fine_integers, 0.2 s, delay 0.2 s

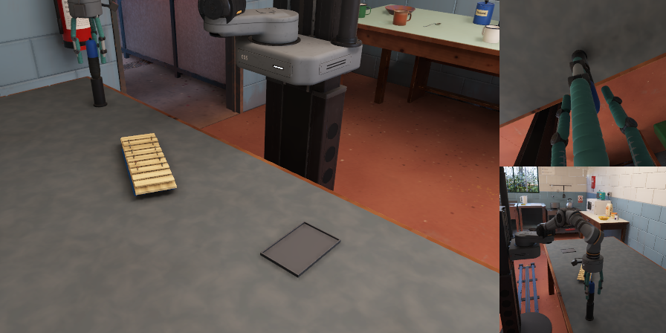R 373 -524 167, 0 1 -100, 30 -95 -1, 71. Base. Camera 1081 915 612, -62 -61 -49, -71 71 1
37291,-52373,16727,-30986,-4768,15,7052,0,0,0

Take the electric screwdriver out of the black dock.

37439,-52471,14302,-31035,-4764,13,7051,1,-1,0
